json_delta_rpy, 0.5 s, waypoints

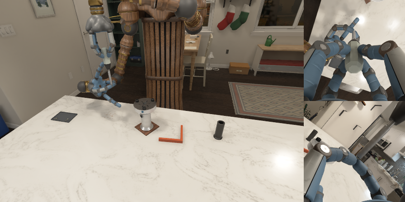R 616 -209 1029, 33 91 23, 94 -34 -1, 0, tips 0 -8 163, 132 0 168, 0 9 162, -131 0 169. L 614 -213 1213, 2 1 -100, 36 93 1, 27, tips 0 23 178, 24 0 178, 0 -24 178, -23 0 178. Base. Camera 1384 189 1434, -83 -18 -53, -19 98 -5

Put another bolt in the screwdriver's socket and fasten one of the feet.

{"right": {"position": {"x": -0.1, "y": -0.2, "z": 0.0}, "thumb": {"thumb_x": 0.0, "thumb_y": 1.1, "thumb_z": -0.3}, "index": {"index_x": 0.1, "index_y": 0.0, "index_z": -0.1}, "middle": {"middle_x": -0.2, "middle_y": -3.3, "middle_z": -2.8}, "ring": {"ring_x": 0.3, "ring_y": 0.0, "ring_z": 0.2}}, "left": {"position": {"x": 1.6, "y": 2.2, "z": 3.3}, "grip": 0.06, "thumb": {"thumb_x": 1.0, "thumb_y": -25.0, "thumb_z": -15.9}, "index": {"index_x": -29.0, "index_y": 0.2, "index_z": -18.0}, "middle": {"middle_x": 0.6, "middle_y": 33.2, "middle_z": -21.7}, "ring": {"ring_x": 29.0, "ring_y": 1.0, "ring_z": -18.0}}, "base": {"forward": 0.1, "left": 0.1, "turn_left": 0.0}}
